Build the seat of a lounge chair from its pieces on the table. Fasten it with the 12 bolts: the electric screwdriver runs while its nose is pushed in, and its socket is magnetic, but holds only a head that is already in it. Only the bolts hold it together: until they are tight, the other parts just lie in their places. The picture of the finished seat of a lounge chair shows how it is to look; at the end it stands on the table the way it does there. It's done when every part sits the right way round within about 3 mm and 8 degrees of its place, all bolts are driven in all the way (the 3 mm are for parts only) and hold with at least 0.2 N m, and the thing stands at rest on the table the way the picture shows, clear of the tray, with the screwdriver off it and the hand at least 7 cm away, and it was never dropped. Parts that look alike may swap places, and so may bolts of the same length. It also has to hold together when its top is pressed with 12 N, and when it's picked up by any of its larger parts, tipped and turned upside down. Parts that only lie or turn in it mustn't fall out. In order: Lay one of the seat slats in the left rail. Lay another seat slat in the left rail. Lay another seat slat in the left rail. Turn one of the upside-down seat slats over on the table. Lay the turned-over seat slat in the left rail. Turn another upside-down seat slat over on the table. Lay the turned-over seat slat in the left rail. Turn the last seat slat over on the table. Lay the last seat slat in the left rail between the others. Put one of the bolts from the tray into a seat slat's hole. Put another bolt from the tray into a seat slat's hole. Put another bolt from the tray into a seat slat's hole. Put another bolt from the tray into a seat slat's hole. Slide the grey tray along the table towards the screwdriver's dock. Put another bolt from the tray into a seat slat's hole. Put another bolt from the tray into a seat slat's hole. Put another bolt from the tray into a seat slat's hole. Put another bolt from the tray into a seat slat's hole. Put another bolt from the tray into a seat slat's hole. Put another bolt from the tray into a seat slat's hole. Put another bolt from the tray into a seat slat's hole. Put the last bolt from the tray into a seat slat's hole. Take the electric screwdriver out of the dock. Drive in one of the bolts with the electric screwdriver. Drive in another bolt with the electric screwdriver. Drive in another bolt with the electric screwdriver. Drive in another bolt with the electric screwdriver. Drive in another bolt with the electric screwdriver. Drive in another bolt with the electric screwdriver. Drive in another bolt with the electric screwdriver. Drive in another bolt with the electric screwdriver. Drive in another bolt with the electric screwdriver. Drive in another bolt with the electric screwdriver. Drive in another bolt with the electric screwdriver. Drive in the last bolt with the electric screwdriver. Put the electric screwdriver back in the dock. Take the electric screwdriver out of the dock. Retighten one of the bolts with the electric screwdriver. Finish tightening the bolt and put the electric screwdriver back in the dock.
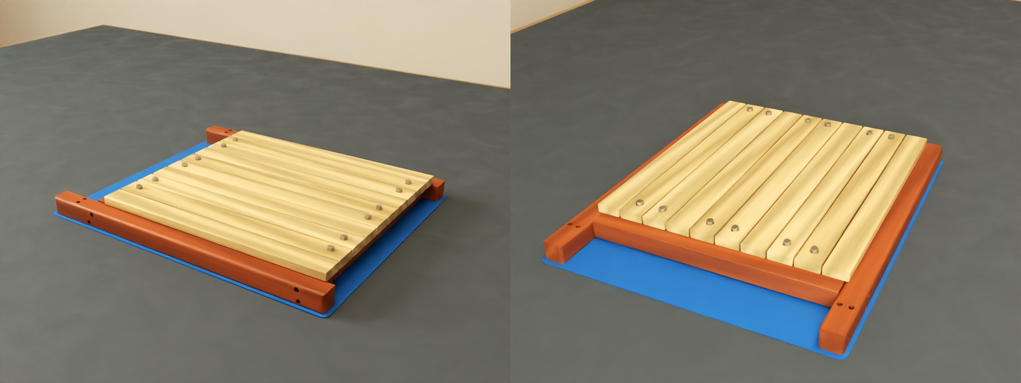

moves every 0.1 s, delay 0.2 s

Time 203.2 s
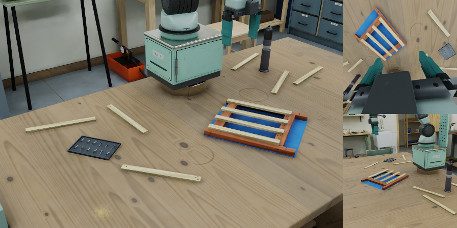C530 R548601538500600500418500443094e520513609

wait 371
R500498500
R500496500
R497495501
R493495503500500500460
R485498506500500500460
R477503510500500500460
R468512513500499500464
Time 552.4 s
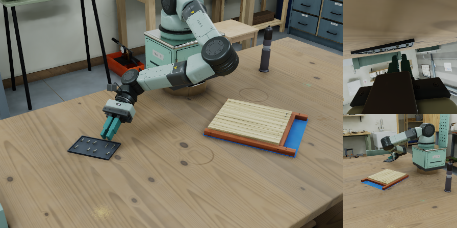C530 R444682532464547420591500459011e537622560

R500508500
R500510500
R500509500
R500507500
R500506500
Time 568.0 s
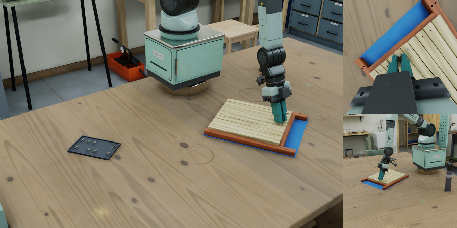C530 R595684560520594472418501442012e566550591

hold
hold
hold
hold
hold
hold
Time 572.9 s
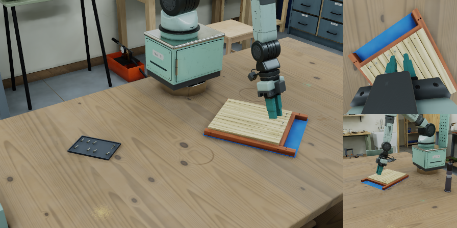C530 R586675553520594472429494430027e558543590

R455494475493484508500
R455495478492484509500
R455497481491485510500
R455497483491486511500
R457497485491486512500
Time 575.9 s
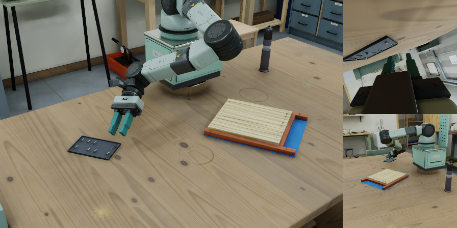C530 R452678530472550418589481458032e538612558

R495507501
R498505501
hold
R500501500
hold
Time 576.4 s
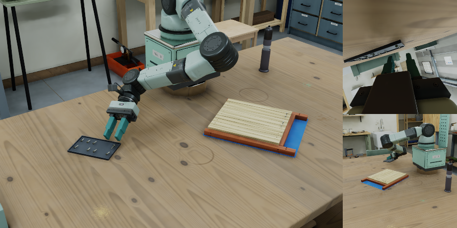C530 R449682531470546417590486460032e536618559

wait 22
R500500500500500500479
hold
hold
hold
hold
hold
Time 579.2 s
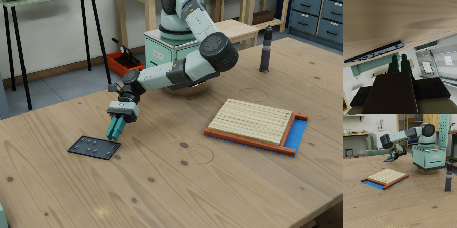C530 R449682531470547417590486460011e536618559

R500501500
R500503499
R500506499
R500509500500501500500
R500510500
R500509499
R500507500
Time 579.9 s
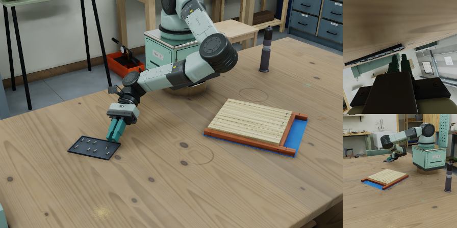C530 R449685531470546417590486459011e536620559

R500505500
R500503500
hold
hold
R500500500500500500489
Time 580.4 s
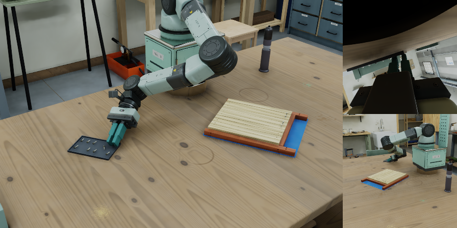C530 R449688531469546417590486459011e536622559

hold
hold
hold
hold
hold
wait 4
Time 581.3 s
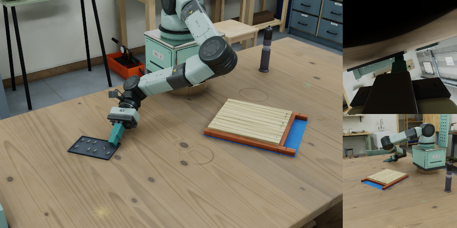C530 R449688531469546417590486459000e536622559

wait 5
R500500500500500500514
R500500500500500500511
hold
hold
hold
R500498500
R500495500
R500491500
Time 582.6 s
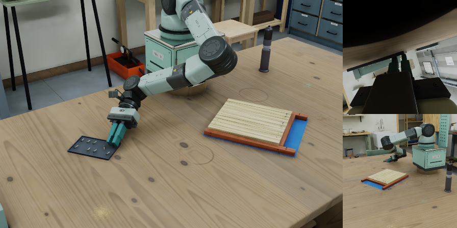C530 R449688531469546417590486459011e536622559

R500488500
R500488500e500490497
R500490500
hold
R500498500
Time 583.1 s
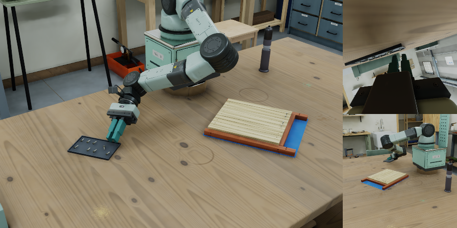C530 R449683531470546417590486459011e536619559

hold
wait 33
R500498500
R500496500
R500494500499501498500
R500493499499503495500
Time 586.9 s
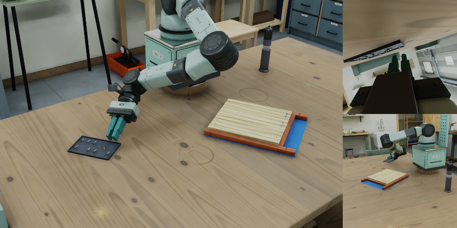C530 R449681531469546417590486459011e536617558

R499492499498504492500
R499491499496506490500
R498493499495508487500
R498495498495509484500
R498497498494509483500
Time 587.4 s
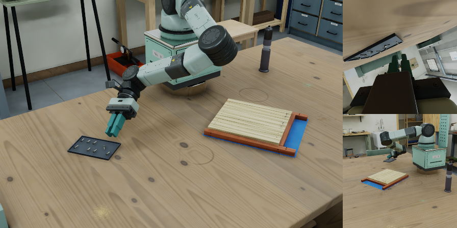C530 R449678530469546417584473453011e533609556

R498498498494508484540
R497497497494509484540
R497497497495509483540
R497498497495509484540
R496498497495509484540
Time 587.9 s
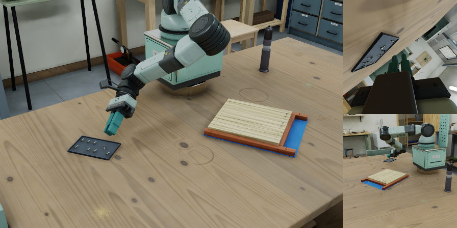C530 R448676529469546417564445446024e525598553

R496498496494509484540
R495498495494509484540
R495499495495509483527
R495498495495508483500
R495498495494509484500
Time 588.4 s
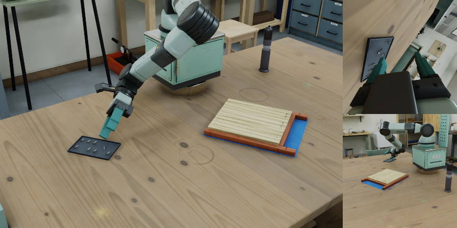C530 R445675527469546417536425445088e515589552

R495499495494509484500
R495499494494509483500
R494499495495509484500
R494499494496509484500
R495500494497509483500
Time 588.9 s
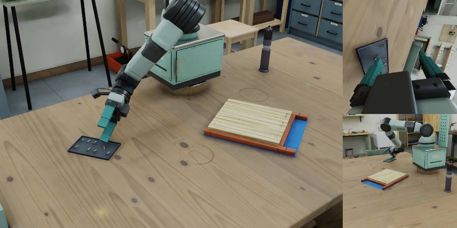C530 R443674524470546417503413451094e505582552

R495500494498509483500
R495501495500509483500
R495501496502509484500
R494501496503510483500
R495502496503510483500
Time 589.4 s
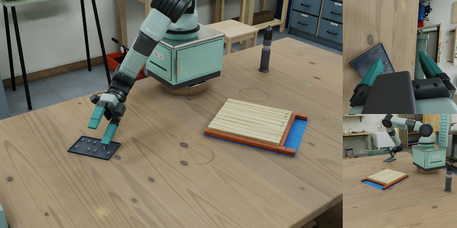C530 R440675522470552420469415457094e496573555

R495502496503510484500
R495502496504510485500
R495502496504511484500
R495502497504512484500
R495503497505512485500
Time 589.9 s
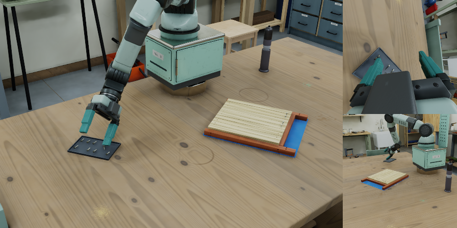C530 R437676520473563427441429461094e489565558

R496503496505512485500
R496503496505513486500
R495501496504513486500
R496502496504513486500
R495502497505514487500
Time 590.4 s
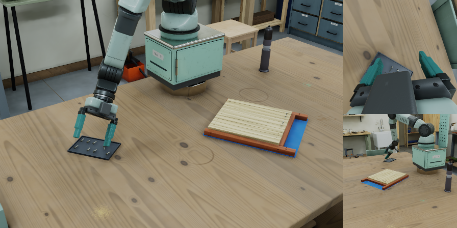C530 R435677518477576439415453474094e478557565

R496503497506514487500
R496503497505514488500
R496503497505515488500
R497503497505515489500
R496502498506515489500
